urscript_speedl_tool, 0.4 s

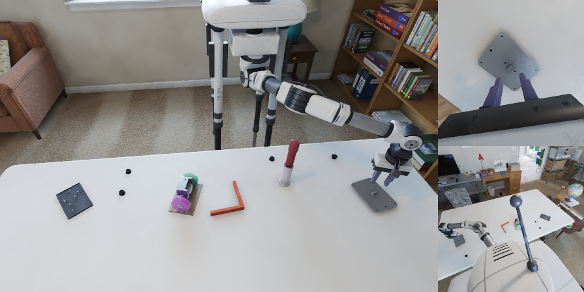R 610 772 614, 0 100 0, -96 0 26, 36. Base. Camera 851, -1 69 73, 100 1 0

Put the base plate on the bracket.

speedl(in_tool([0.010, -0.003, 0.015, 0.00, 0.00, -0.69]), a=5)
rq_move(172)
set_base([0.000, 0.000, 0.000])
